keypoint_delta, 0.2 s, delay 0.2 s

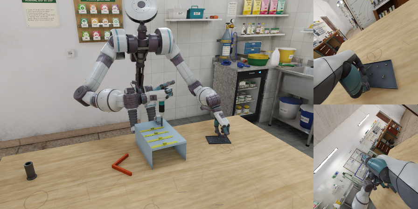R 75 388 1234, 61 -3 79, 79 -3 -61, 0, tips 85 117 98, 32 52 86, 7 51 85. L 427 735 1258, 1 100 -5, -48 5 88, 0, tips 24 -46 133, 27 -72 135, 9 -54 92. Base. Camera 752, 0 37 93, 100 1 0

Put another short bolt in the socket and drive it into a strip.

R500496499501499500501499500t499501500i500501493m500503494 L500500500t500501500i500500500m500500500 B500500500
